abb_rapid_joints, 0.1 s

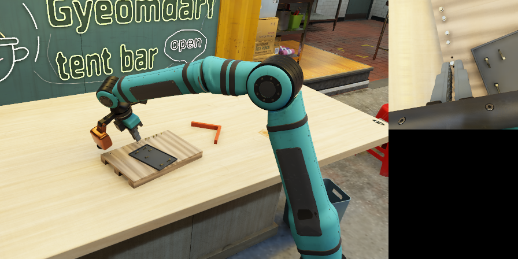R joints -24 19 93 -25 77 -65, 772 222 59, 6 -42 -90, -99 -12 -1, 6. Base. Camera -257 784 725, 68 -56 -47, -60 -80 7
MoveAbsJ [-24.4,19.1,92.6,-25.0,77.2,-64.6], vmax, fine, tool0;
g_MoveTo 6.0;
Set_base [0.0,0.0,0.0];

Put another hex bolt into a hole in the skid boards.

MoveAbsJ [-24.5,19.4,92.7,-25.5,77.3,-64.3], vmax, fine, tool0;
g_MoveTo 0.0;
Set_base [0.0,-0.1,0.0];
